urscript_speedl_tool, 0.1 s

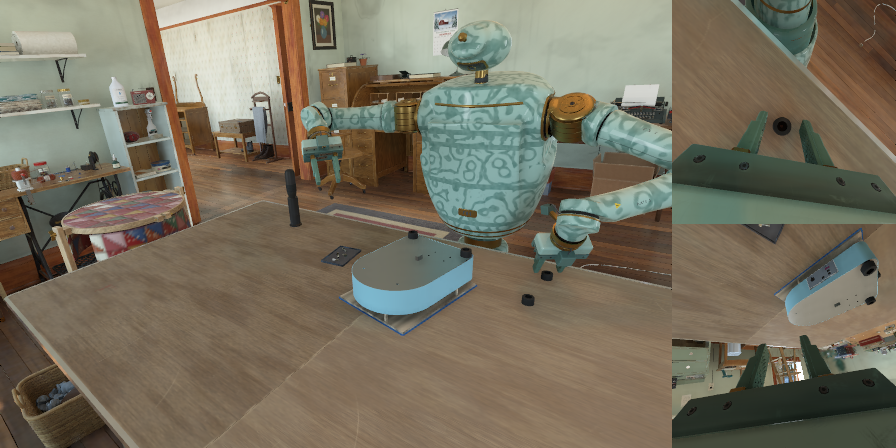R -43 274 1033, 13 71 -69, 98 0 17, 44. L 500 502 874, 5 86 51, 99 0 -11, 46. Base. Camera 535, -3 37 93, 100 8 0

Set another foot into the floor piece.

speedl(in_tool([0.000, 0.000, 0.000, 0.00, 0.00, 0.00]), a=5) # right
rq_move(153) # right
speedl(in_tool([-0.028, -0.001, 0.033, 0.00, 0.00, 0.00]), a=5) # left
rq_move(149) # left
set_base([0.000, 0.000, 0.00])
